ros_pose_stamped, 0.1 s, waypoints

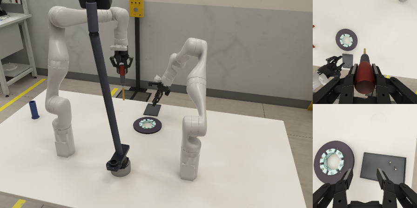R 563 -30 90, -22 41 -89, 97 21 -14, 58. L 423 129 354, 0 0 -100, -15 99 0, 34. Camera -1001 -411 991, 85 20 -49, 24 -97 2
right_pose: {position: {x: 0.5635, y: -0.0298, z: 0.0900}, orientation: {x: -0.622, y: -0.745, z: -0.089, w: 0.222}}
right_gripper: {position: 0.0581}
left_pose: {position: {x: 0.4226, y: 0.1293, z: 0.3541}, orientation: {x: -0.076, y: 0.997, z: -0.002, w: 0.001}}
left_gripper: {position: 0.0342}

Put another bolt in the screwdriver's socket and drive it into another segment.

right_pose: {position: {x: 0.5912, y: -0.0141, z: 0.0907}, orientation: {x: -0.647, y: -0.745, z: -0.040, w: 0.160}}
right_gripper: {position: 0.0181}
left_pose: {position: {x: 0.4222, y: 0.1307, z: 0.3561}, orientation: {x: -0.077, y: 0.997, z: -0.002, w: 0.002}}
left_gripper: {position: 0.0243}
